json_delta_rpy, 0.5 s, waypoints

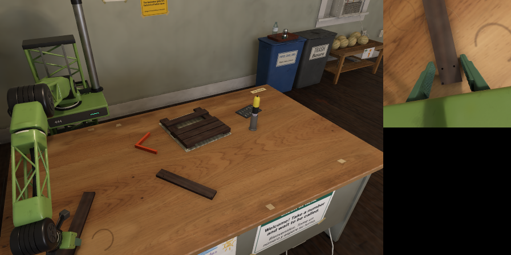R 1008 -76 16, -46 19 -87, 40 92 -1, 57. Base. Camera 1696 81 876, -75 35 -56, 43 90 -1

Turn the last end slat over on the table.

{"arm": {"position": {"x": -0.1, "y": 0.0, "z": -7.3}, "rotation": {"roll": 0.3, "pitch": -0.4, "yaw": 0.0}, "grip": 0.36}, "base": {"forward": 0.1, "left": 0.2, "turn_left": 0.0}}
